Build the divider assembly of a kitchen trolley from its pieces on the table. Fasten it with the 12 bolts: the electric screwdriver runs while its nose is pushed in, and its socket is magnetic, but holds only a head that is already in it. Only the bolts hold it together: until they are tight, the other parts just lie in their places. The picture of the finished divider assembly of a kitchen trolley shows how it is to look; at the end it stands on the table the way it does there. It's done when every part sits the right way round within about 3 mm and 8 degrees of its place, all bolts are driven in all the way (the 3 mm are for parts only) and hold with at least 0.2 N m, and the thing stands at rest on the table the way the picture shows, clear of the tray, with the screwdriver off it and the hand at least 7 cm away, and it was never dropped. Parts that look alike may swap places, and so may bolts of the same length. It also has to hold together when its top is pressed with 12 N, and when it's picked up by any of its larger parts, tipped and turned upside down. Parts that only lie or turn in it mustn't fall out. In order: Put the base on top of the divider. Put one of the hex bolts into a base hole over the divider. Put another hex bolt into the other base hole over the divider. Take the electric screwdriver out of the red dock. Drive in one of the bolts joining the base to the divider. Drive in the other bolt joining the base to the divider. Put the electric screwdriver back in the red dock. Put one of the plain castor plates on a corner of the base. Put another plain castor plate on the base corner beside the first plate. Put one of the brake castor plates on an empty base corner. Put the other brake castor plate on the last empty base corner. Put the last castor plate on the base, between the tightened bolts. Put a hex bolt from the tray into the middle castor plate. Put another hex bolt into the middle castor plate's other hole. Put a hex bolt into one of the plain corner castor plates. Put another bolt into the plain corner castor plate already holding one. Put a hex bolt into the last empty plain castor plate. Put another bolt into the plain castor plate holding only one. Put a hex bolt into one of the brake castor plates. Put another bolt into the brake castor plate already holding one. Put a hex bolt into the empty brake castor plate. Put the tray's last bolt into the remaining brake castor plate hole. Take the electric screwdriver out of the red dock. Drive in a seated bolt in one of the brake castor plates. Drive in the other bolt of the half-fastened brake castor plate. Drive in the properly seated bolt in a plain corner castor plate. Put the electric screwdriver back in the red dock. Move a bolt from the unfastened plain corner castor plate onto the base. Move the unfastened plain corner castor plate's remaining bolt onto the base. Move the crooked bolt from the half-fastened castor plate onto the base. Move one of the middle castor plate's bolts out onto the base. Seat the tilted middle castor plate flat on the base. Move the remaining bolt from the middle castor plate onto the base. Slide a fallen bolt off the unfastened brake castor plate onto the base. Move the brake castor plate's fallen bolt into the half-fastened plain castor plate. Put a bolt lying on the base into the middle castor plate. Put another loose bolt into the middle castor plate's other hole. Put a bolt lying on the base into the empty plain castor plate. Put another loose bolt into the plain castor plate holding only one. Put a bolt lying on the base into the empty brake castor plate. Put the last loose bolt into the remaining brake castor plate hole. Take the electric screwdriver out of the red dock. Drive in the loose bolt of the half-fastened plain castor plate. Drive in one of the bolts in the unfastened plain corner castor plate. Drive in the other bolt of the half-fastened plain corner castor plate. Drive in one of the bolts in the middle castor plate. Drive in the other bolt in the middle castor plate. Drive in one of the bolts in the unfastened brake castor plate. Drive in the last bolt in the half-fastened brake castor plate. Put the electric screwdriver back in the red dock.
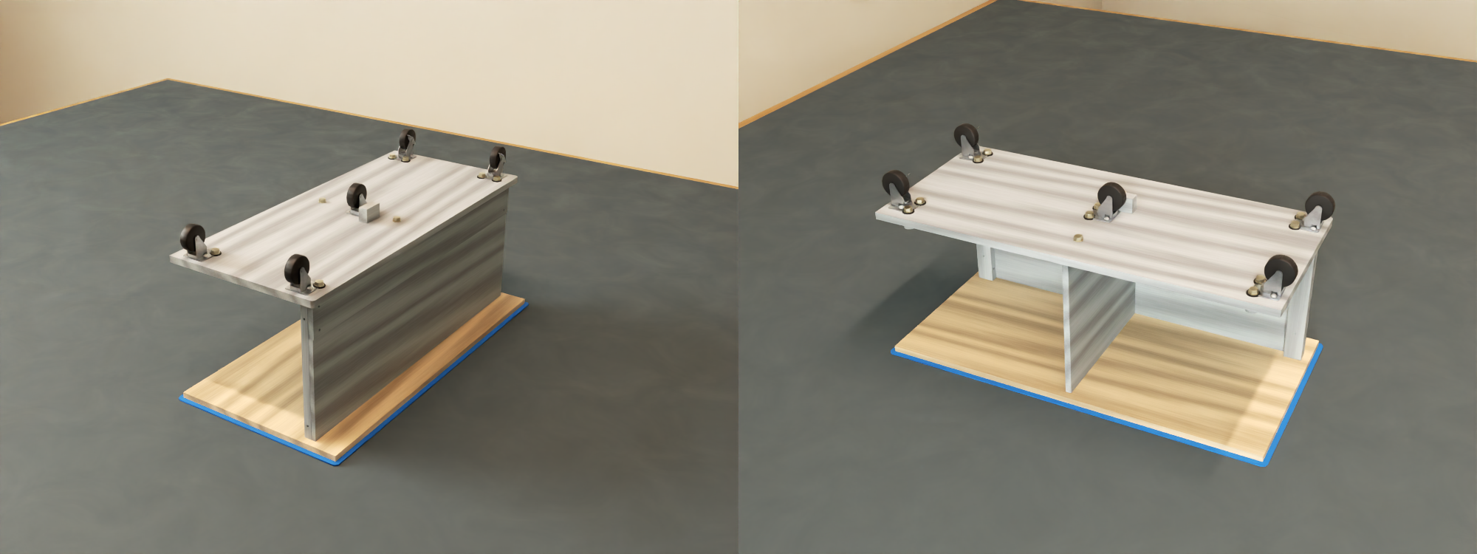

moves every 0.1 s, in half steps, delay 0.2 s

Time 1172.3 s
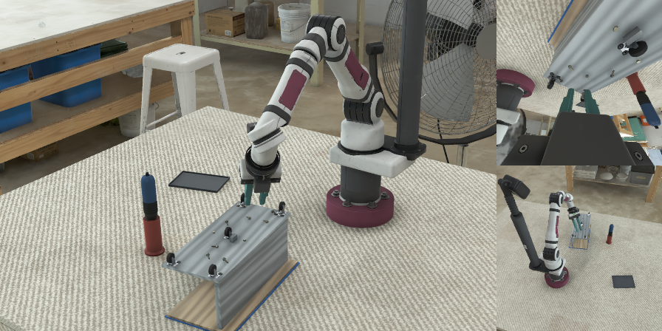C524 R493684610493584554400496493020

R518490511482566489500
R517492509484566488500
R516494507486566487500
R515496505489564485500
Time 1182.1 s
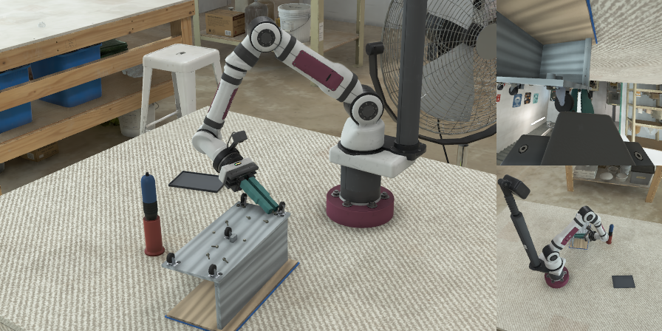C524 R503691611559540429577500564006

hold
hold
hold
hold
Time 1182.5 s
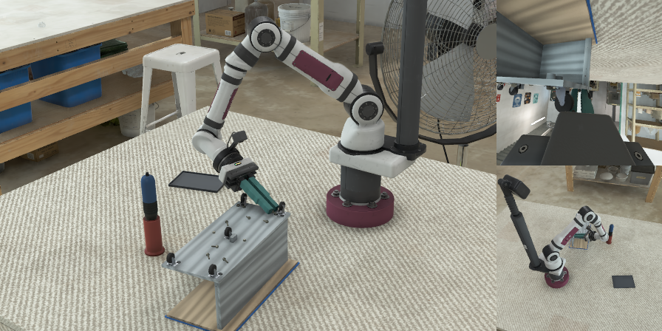C524 R503691611559540429577500564006

hold
hold
hold
hold
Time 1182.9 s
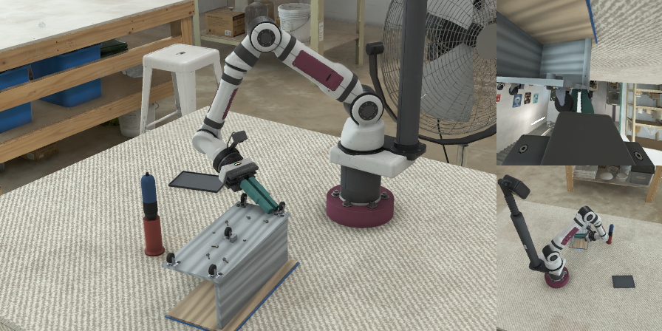C524 R503691611559540429577500564006

hold
hold
hold
hold
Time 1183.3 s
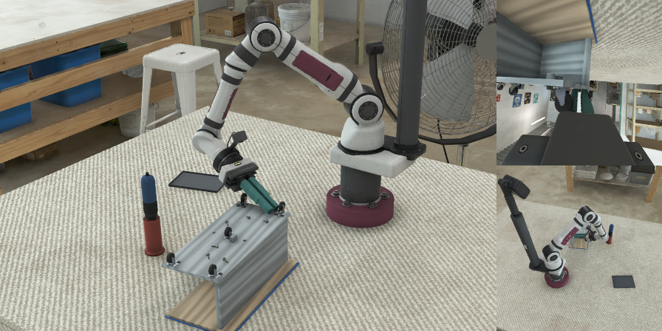C524 R503691611559540429577500564006

hold
hold
hold
hold
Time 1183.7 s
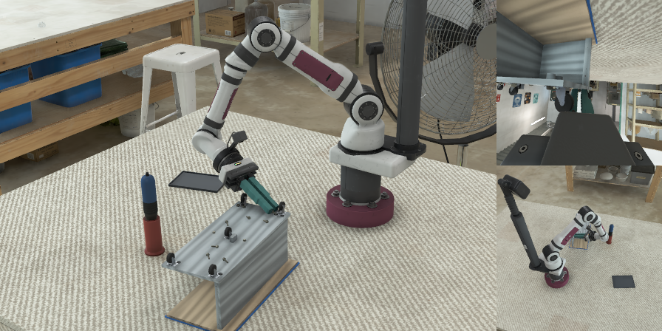C524 R503691611559540429577500564006

hold
hold
hold
hold
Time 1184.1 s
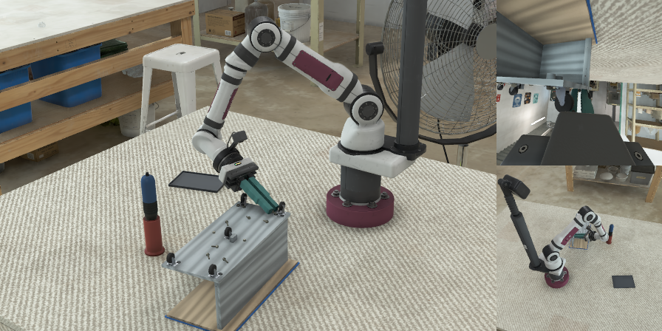C524 R503691611559540429577500564006

hold
hold
hold
hold
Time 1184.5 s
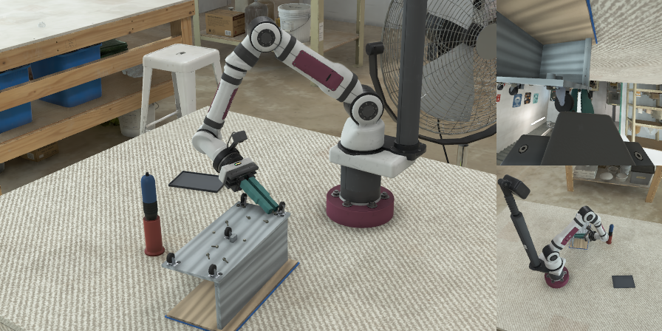C524 R503691611559540429577500564006

hold
hold
R500496500
R500490500
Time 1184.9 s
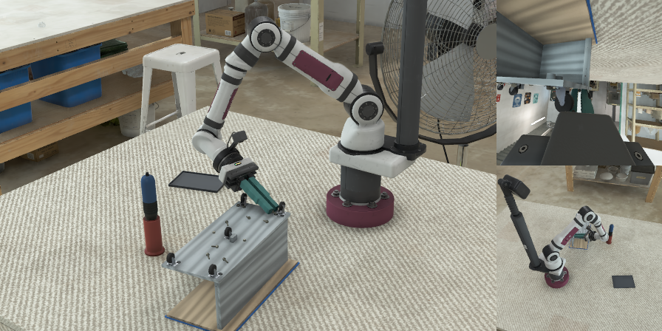C524 R503691611559540429577500564006

R499482498499498503500
R497474495500496504500
R491470484503486512500
R485472474505476520500
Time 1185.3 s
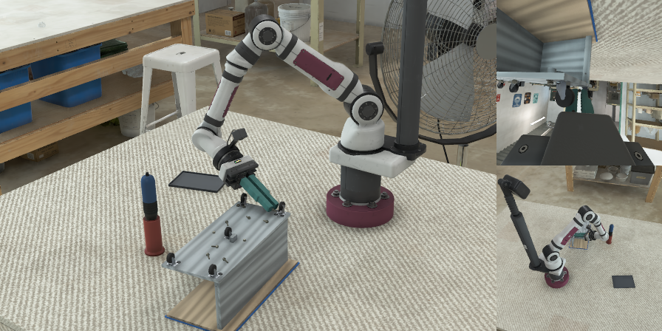C524 R503689611559540430577501564006

R478478462506468531500
R473486449510460541500
R468492437511456547500
R465498432509456552500
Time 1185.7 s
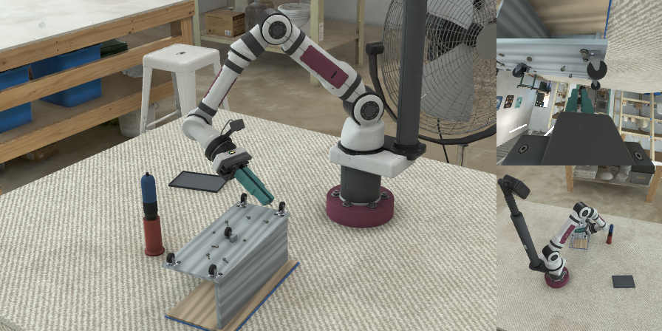C524 R500683606562551441565509576006

R463502429508456553500
R464504426509456552500
R464504422509456552500
R463504420509456555500
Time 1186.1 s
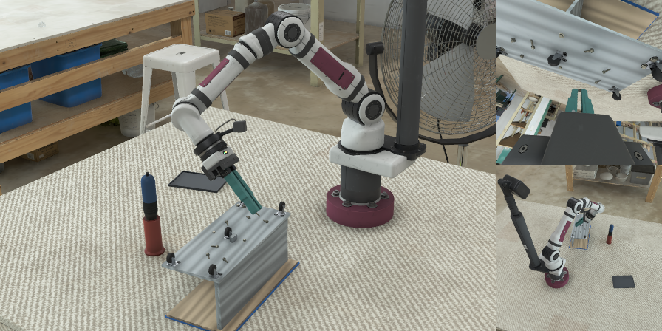C524 R493682592555576466530520593006

R462502418507458556500
R462502418505458557500
R464500417504458555500
R465500416506460554500
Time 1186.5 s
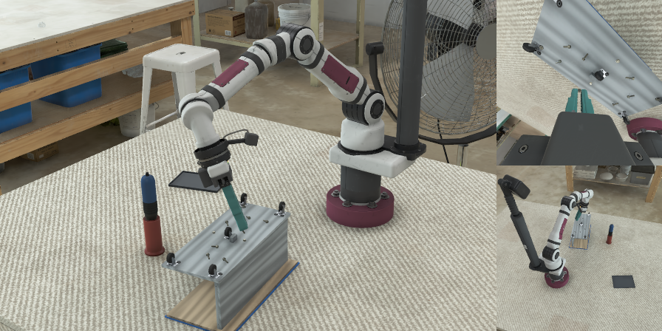C524 R486683575529595486491517598006

R469506426505466548500
R475512436501472538500
R481518455501480525500
R488526475501490513500
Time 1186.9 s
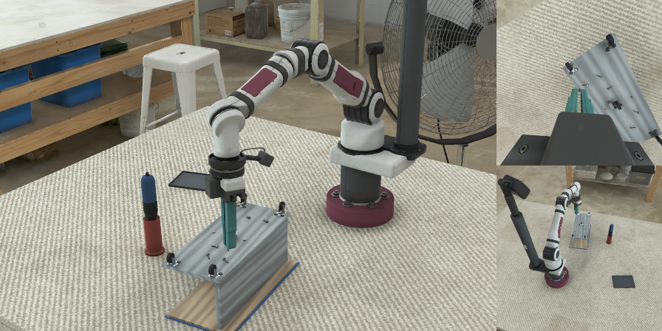C524 R479683558495600494459504591006

R492526491500496507500
R496518498
R497510499
hold
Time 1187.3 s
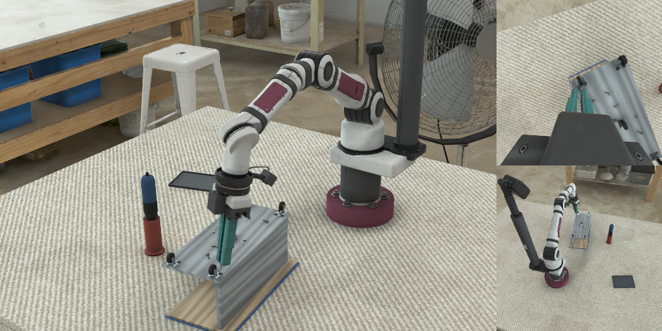C524 R476687552484598493450498587006

hold
hold
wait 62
R500504500497500499500
R497506499
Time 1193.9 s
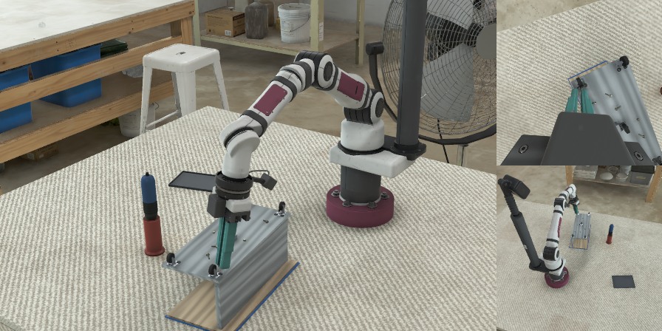C524 R476688552483598493450498587006

R497506499
R500506500
R500506500
R500506500
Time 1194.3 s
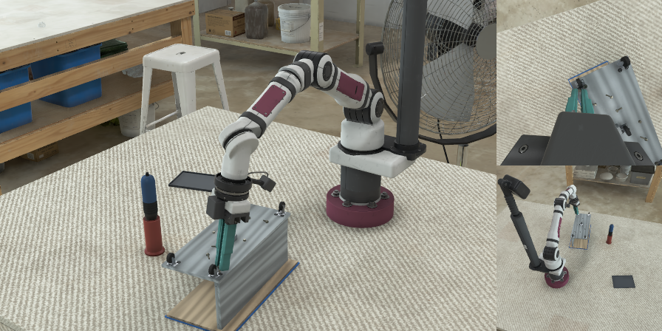C524 R475690551483598492450499587006

hold
R500502500
hold
hold
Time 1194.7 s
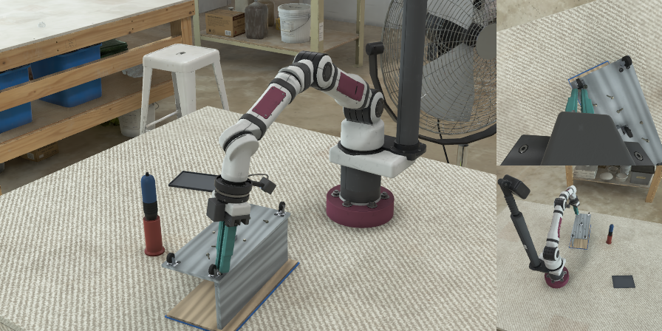C524 R476691551483598492450499587006

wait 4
R502502499
R501504497
R501504497
hold
R500502500
R500504500
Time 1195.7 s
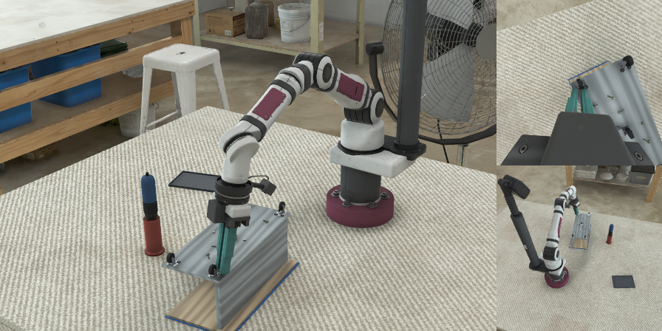C524 R476691551483598492450499587006

R500504500
R499504498
hold
hold
